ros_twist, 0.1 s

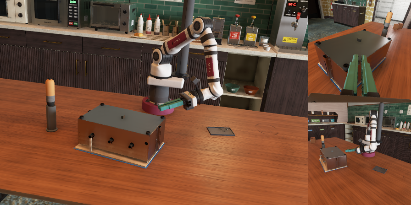R 359 59 911, 48 -84 -24, -87 -50 0, 6. Camera 1500 181 1355, -93 -13 -35, -16 98 8

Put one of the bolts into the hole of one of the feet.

twist: {linear: {x: 0.071, y: 0.036, z: -0.011}, angular: {x: -0.06, y: 0.02, z: 0.03}}
gripper: {position: 0.001}
